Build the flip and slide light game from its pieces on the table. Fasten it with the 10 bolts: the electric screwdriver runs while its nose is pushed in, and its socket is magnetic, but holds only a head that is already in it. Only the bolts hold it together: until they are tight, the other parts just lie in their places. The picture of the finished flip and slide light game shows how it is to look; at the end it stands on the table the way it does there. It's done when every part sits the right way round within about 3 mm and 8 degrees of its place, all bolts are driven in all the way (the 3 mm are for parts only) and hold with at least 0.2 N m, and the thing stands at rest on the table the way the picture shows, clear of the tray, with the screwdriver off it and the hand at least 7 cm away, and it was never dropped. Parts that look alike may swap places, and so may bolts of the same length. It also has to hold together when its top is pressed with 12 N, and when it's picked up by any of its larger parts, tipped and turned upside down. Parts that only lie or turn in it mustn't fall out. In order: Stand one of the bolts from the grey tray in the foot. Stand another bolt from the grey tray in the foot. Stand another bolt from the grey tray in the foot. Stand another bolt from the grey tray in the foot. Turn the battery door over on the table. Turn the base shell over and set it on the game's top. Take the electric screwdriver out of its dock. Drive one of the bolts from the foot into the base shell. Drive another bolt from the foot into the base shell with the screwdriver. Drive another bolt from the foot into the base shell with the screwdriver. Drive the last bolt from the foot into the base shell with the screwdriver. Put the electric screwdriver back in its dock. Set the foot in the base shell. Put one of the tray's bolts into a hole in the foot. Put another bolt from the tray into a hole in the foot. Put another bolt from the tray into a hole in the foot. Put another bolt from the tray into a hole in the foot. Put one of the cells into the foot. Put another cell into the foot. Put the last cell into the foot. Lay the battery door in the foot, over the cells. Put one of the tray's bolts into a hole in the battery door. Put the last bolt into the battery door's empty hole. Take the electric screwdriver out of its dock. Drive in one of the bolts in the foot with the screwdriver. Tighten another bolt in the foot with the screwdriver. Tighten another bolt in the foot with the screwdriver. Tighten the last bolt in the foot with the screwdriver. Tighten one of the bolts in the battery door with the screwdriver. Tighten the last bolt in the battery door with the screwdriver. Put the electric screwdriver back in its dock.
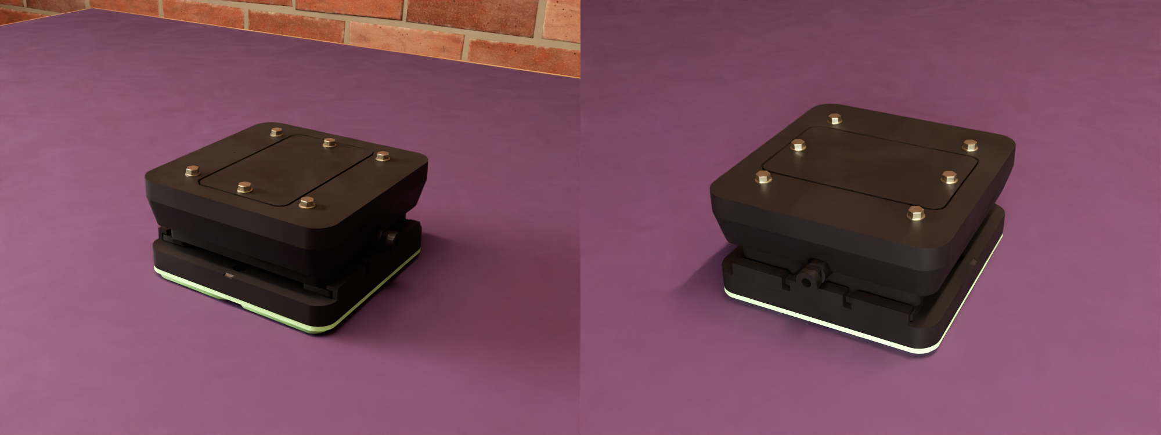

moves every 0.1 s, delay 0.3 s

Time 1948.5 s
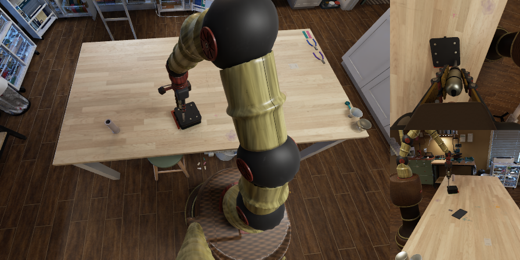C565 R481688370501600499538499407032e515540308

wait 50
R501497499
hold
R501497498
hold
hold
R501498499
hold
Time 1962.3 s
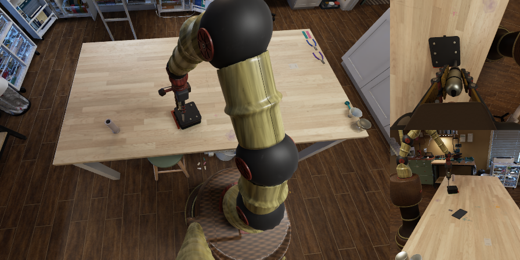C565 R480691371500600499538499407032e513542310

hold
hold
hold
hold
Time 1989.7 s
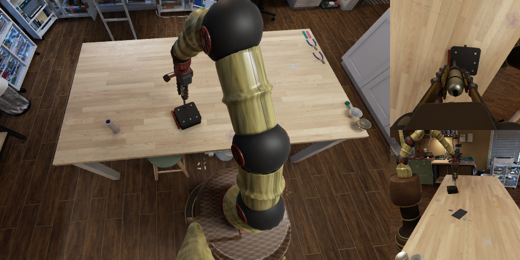C565 R482691393498600501549502413032e514549321

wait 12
R502507497
R501504497
R501501498
R502498497502500501500
R504497494504500503500
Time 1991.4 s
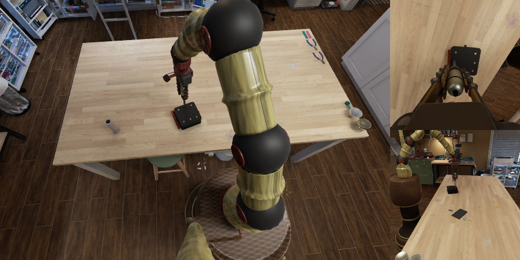C565 R482691393498600501549502413032e514549321

R507499488509500506500
R510501483513500508500
R511503478516500510500
R512505478516500510500
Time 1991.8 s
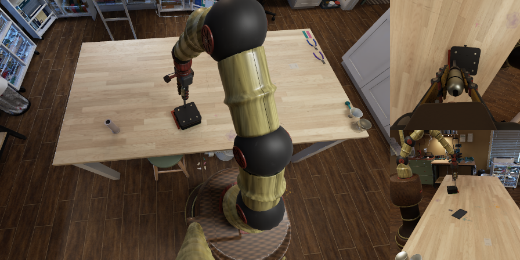C565 R483690390495600506549508413032e517546317

R510505482511500507500
R507503489506500504500
R505504492504499503500
R506503491505499503500
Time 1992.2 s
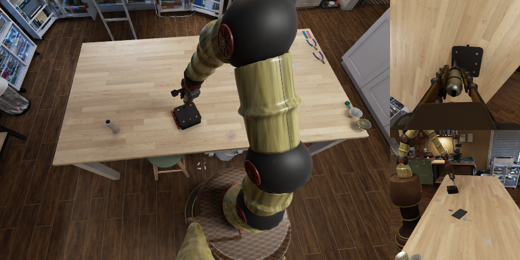C565 R487691383482594530546535418032e522540307

R507503489505500503500
R506503489505500503500e511519475
R506503489505500503500
R506501490505500503500
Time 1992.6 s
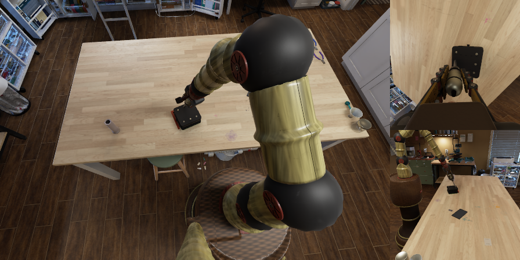C565 R488692381478590536545543422032e526544299

R505495491
R504492495
hold
hold
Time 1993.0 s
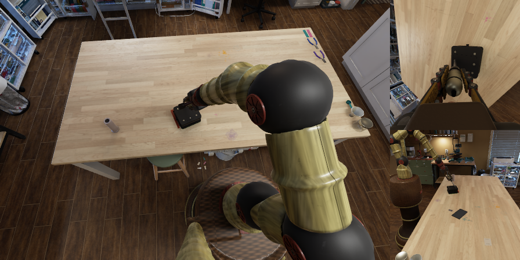C565 R490691377474586543543551425032e531550285

hold
hold
hold
hold
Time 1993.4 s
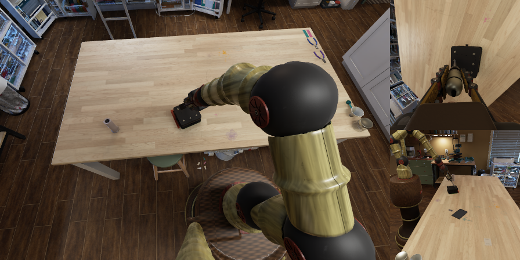C565 R490690376474587543543550425032e532549283

hold
hold
hold
hold
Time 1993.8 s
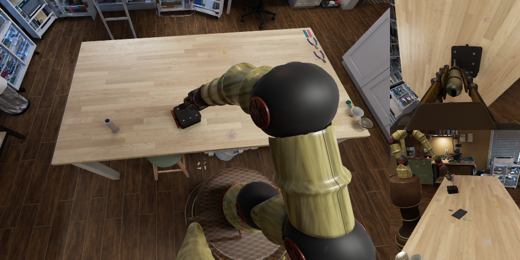C565 R490690376474586543543550425032e532549284

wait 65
R501496499
R501492499
R501488498498500499500
R502487497496501498500
R502489498495501497500
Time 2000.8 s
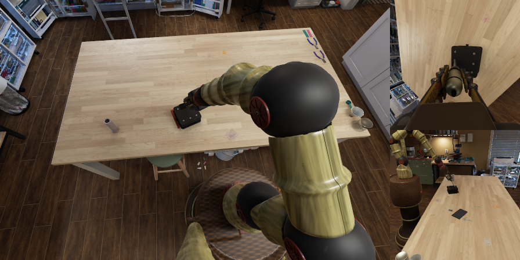C565 R490689376474586543543550425032e532548283

R501490498494501497500
R501491497494502497500
R501492497494502497500e489482524
R502494497494501497500
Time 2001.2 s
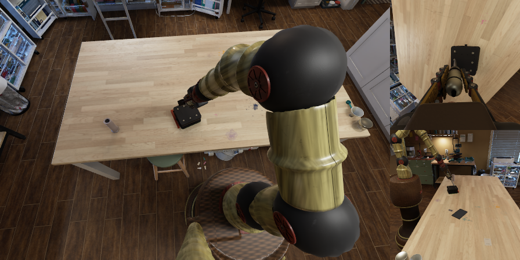C565 R491684376478590538544544421032e529537292

R502493497494501497500
R503496495493502497500
R502495498494502497500
R502494498493502497500
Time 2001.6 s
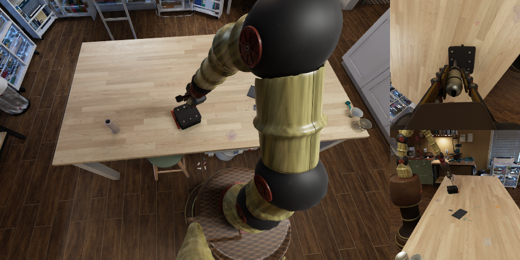C565 R491684375482593531544536418032e526533297

R502494497489502495500
R503494497485503493500
R504495498484504492500
R504498498486503493500
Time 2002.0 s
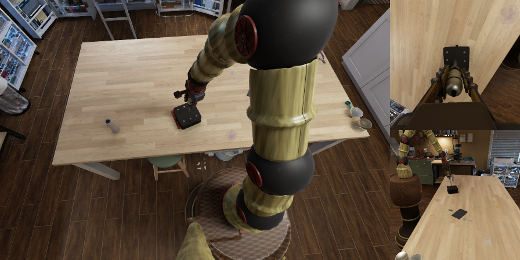C565 R492683374488597522543525413032e525532299

R503500499491502496500
R502501498495501498500
R501501498
R500501498
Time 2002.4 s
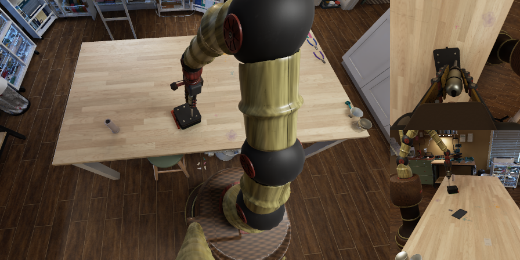C565 R493683373499600500540501408032e522536306

R501501499
R501500500
hold
R501498499499500500500
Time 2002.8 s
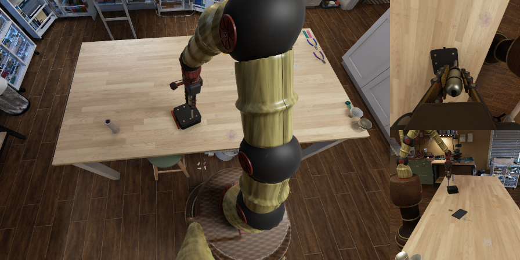C565 R493684373500600499540499408032e521537308

hold
hold
hold
hold
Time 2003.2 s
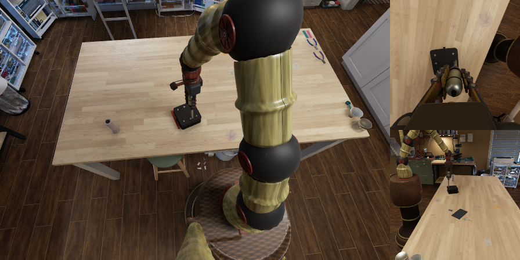C565 R493684373500600498540498408032e521537308

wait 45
R500498500
R498499500
R497500500
R497501499
R497501499
R497501500
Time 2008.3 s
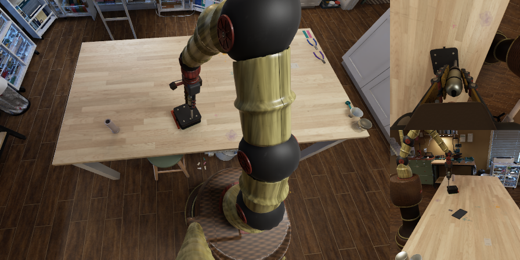C565 R492685374500600498540498408032e520538309

R498500500
R499501500
hold
R501500499
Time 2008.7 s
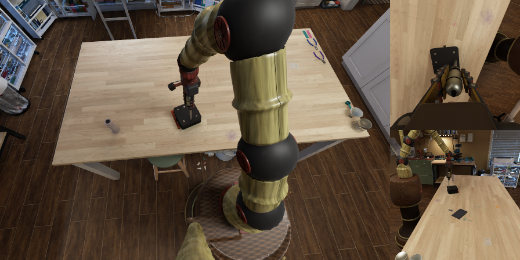C565 R490686374500600498540498408032e519539310

hold
R501500498
R501499499
R501499499
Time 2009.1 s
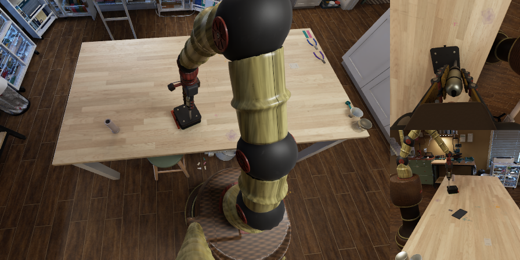C565 R490687374500600498540498408032e519539310

R501498499
hold
hold
hold
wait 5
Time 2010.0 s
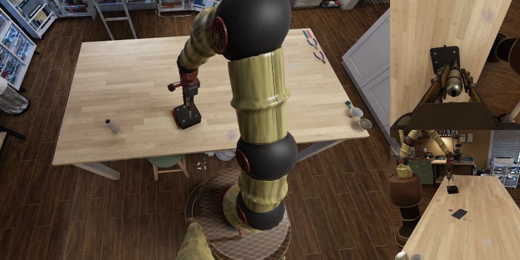C565 R490688374500600498540498408032e519539310

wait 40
R501499499
R501501499
R501503498
R502507498
R502507497
R502507497
hold
hold
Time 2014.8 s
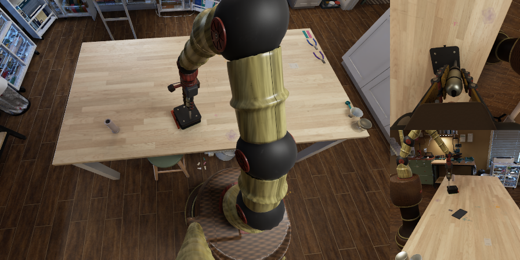C565 R490689374500600498540498408032e518540312

hold
hold
hold
R502506497
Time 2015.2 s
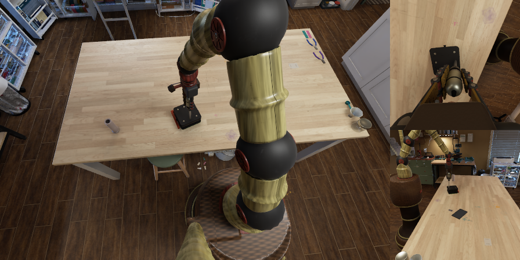C565 R490689374500600498540499408032e518540312

hold
hold
hold
R502506497
